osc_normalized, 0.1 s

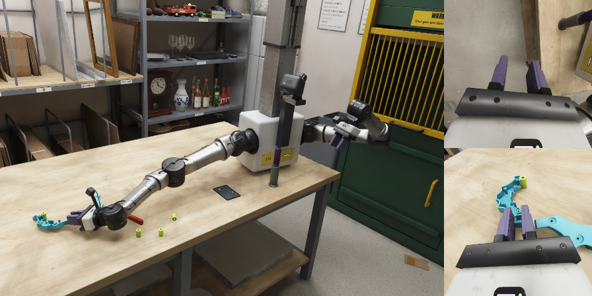R 151 -1013 45, -65 -73 -23, -75 66 0, 15. L 422 25 287, -8 -41 -91, -99 16 1, 36. Base. Camera 1357 -1140 834, -78 49 -39, 50 86 7

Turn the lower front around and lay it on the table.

[0.018, -0.012, 0.023, 0.001, 0.000, 0.031, 1.00, 0.000, 0.000, 0.000, 0.000, 0.000, 0.000, 0.24, 0.000, 0.000, 0.000]
